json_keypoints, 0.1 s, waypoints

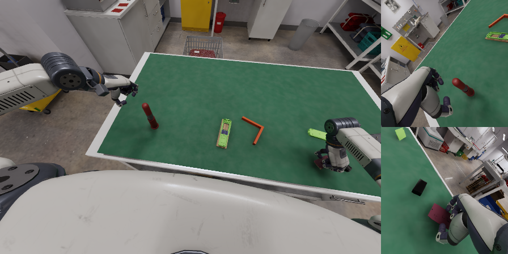R 375 -610 29, 0 0 -100, -86 -51 0, 20, tips 17 22 106, 17 72 107, 6 44 67, -10 42 59, -21 41 54. L 441 319 251, 0 -1 -100, -91 42 0, 20, tips 17 -22 107, 17 -71 108, 6 -43 74, -10 -40 66, -21 -39 60. Base. Head 9 60. Camera 116 10 661, 49 8 -87, 15 -99 0
{"right": {"points": [375.3, -610.2, 148.5, 392.5, -600.2, 28.5, 357.7, -620.8, 28.6], "thumb": [16.8, 22.4, 106.3], "index": [16.8, 71.6, 107.0], "middle": [6.4, 44.1, 66.6], "ring": [-10.4, 41.6, 59.3], "little": [-21.3, 40.7, 53.9]}, "left": {"points": [441.5, 319.7, 370.9, 423.2, 327.3, 250.9, 459.4, 310.6, 250.9], "thumb": [16.8, -22.4, 106.5], "index": [16.7, -71.3, 107.5], "middle": [6.2, -43.3, 74.0], "ring": [-10.2, -40.2, 65.8], "little": [-21.5, -39.1, 59.6]}, "base": [0.0, 0.0, 0.000], "head": [0.151, 1.047]}

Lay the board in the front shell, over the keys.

{"right": {"points": [375.5, -610.6, 154.4, 391.4, -600.7, 34.4, 359.1, -619.8, 34.4], "thumb": [16.5, 24.4, 105.3], "index": [16.9, 69.8, 106.1], "middle": [6.4, 44.1, 66.4], "ring": [-10.4, 42.6, 58.3], "little": [-21.0, 40.6, 53.9]}, "left": {"points": [441.7, 319.6, 371.0, 423.5, 327.2, 251.0, 459.4, 310.6, 251.0], "thumb": [16.1, -22.0, 106.6], "index": [16.5, -71.3, 107.4], "middle": [6.2, -43.3, 74.1], "ring": [-10.2, -40.3, 65.9], "little": [-21.5, -39.4, 59.1]}, "head": [0.148, 1.046]}
